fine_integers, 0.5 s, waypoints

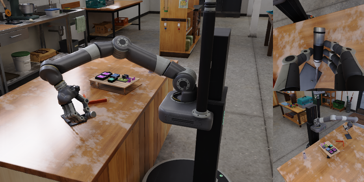R 500 340 90, -53 -10 -84, 15 97 -21, 28, tips 0 -27 176, 30 24 178, 0 24 177, -30 24 178. Base. Camera -206 1396 751, 34 -86 -39, -93 -36 -2
50000,33975,8997,-2700,-25677,2217,2762,0,-2698,17593,3034,2387,17809,0,2394,17722,-3035,2380,17761,0,0,0

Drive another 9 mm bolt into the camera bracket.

52893,31949,8972,-2822,-25728,1997,1268,0,-44,16539,3034,849,17299,0,994,17236,-3034,985,17345,2,3,-4
